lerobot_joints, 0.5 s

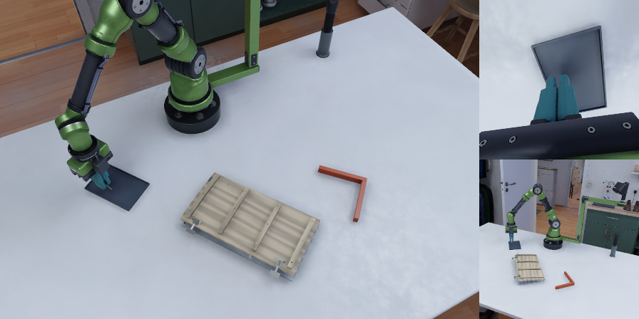R joints 54 23 -14 120 2 45 -120, 154 -320 43, 5 2 -100, -51 86 0, 6. Camera 854 -260 967, -53 26 -81, 45 90 0
{"j1.pos": 54.2, "j2.pos": 23.4, "j3.pos": -13.8, "j4.pos": 119.9, "j5.pos": 2.2, "j6.pos": 44.6, "j7.pos": -120.1, "grip.pos": 7}

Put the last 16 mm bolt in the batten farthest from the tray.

{"j1.pos": 27.9, "j2.pos": 16.0, "j3.pos": -21.9, "j4.pos": 122.0, "j5.pos": -1.6, "j6.pos": 48.3, "j7.pos": -60.6, "grip.pos": 0}
